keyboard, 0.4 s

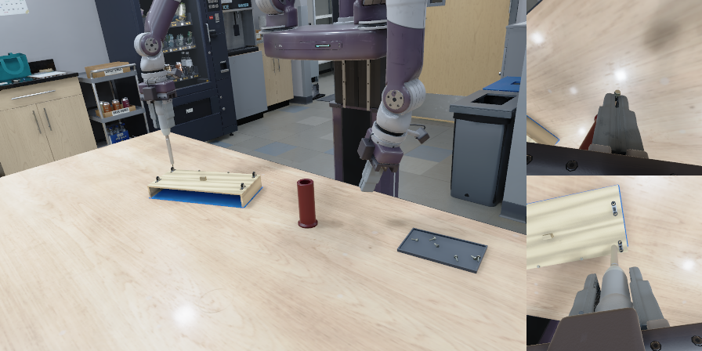R -326 286 1152, 0 100 -1, -93 1 38, 35. L 197 392 821, -25 94 24, 8 27 -96, 2. Base. Camera 487, -4 39 92, 99 10 0

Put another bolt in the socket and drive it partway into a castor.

R> x35 L> a53 r1 w47 i10 q25 l7 x1
